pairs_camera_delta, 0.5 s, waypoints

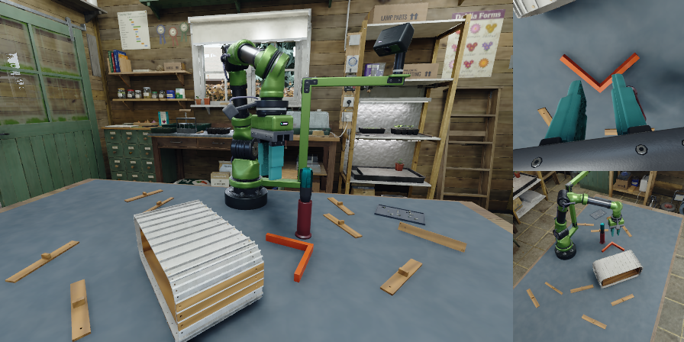R 30 2 524, 0 97 26, -48 -23 85, 30. Camera 366, 0 -97 -26

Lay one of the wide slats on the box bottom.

position x=+155 y=-52 z=+84 rotation rx=+0.4 ry=+4.6 rz=+1.1
